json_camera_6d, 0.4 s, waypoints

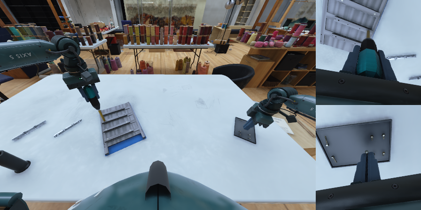R 461 114 547, -7 73 68, -42 60 -68, 2. L -301 -35 484, 0 75 66, -82 38 -42, 33. Base. Head 0 42. Camera 494, 0 -74 -67
{"right": {"position": [0.461, 0.114, 0.547], "rotation": [0.904, 0.336, -0.263, -0.420, 0.596, -0.684], "gripper": 0.002}, "left": {"position": [-0.301, -0.035, 0.484], "rotation": [0.567, 0.548, -0.615, -0.823, 0.376, -0.425], "gripper": 0.033}, "base": [0.000, 0.000, 0.000], "head": [0.001, 0.732]}

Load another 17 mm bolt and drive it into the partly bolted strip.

{"right": {"position": [0.374, 0.095, 0.538], "rotation": [0.934, 0.104, 0.341, 0.171, 0.707, -0.686], "gripper": 0.000}, "left": {"position": [-0.302, -0.031, 0.486], "rotation": [0.567, 0.545, -0.618, -0.823, 0.377, -0.424], "gripper": 0.000}, "base": [0.000, 0.000, 0.000], "head": [0.002, 0.732]}
